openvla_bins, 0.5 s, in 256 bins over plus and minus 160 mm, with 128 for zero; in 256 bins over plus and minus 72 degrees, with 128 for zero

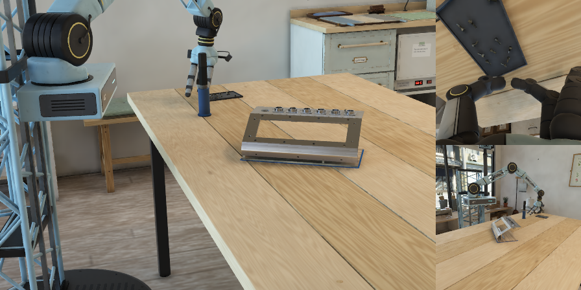R -61 -205 2436, -9 95 31, -15 29 -94, 9, tips 0 -17 157, 30 122 159, 0 15 160, -30 125 157. Camera 579, -3 -95 -31

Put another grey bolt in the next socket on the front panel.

156 134 127 128 136 130 15 128 128 128 128 128 128 128 128 128 128 128 128
